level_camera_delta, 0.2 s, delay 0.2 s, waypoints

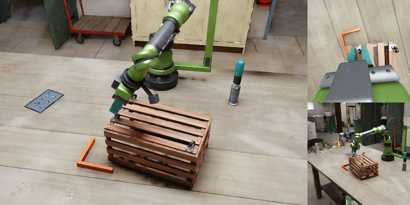R -129 602 759, -45 88 15, 31 0 95, 20. Camera 805, -1 61 79, 100 1 0

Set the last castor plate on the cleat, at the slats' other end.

R500510500
